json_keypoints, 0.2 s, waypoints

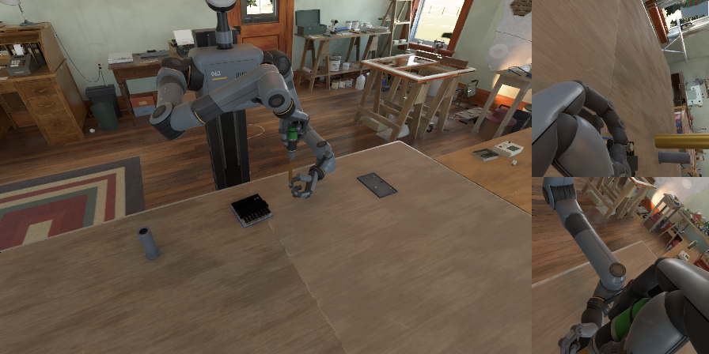R 503 81 299, -2 2 -100, -37 93 2, 25, tips 16 18 123, 25 59 125, 6 62 124, -14 42 56. L 505 78 93, -15 -98 13, -84 20 50, 0, tips 17 -38 107, 24 -51 109, 6 -44 69, -13 -41 61. Base. Camera 1181 -288 722, -74 30 -60, 38 92 -2
{"right": {"points": [505.9, 78.8, 418.8, 511.9, 59.8, 298.3, 494.8, 102.0, 299.4], "thumb": [16.3, 18.3, 123.4], "index": [24.6, 58.8, 124.8], "middle": [5.6, 61.9, 124.3], "ring": [-13.5, 42.5, 56.0]}, "left": {"points": [524.0, 195.4, 77.4, 497.1, 79.7, 97.6, 513.9, 75.8, 87.6], "thumb": [16.7, -38.5, 107.1], "index": [24.2, -50.7, 108.8], "middle": [5.6, -44.3, 68.7], "ring": [-13.3, -40.9, 60.5]}, "base": [0.0, 0.0, 0.000]}

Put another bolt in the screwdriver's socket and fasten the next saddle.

{"right": {"points": [505.5, 79.0, 420.0, 508.8, 66.8, 299.7, 497.4, 95.2, 300.4], "thumb": [17.9, 47.4, 115.4], "index": [24.6, 48.4, 121.1], "middle": [5.6, 43.9, 115.4], "ring": [-13.4, 42.3, 56.4]}, "left": {"points": [523.7, 195.3, 77.7, 496.8, 79.7, 97.8, 513.7, 75.8, 87.8], "thumb": [17.6, -39.7, 106.5], "index": [24.3, -47.1, 106.5], "middle": [5.6, -44.3, 68.3], "ring": [-13.2, -40.5, 60.6]}, "base": [0.1, 0.0, 0.000]}
